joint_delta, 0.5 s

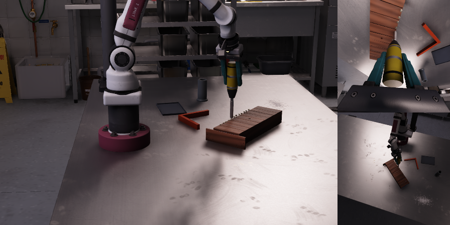R joints -1 14 118 14 47 -90, 371 76 182, 17 29 -94, -86 51 0, 37. Camera 49 -1636 621, 6 95 -30, 100 -6 -1

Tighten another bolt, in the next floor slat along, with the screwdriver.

R499505503505490499490
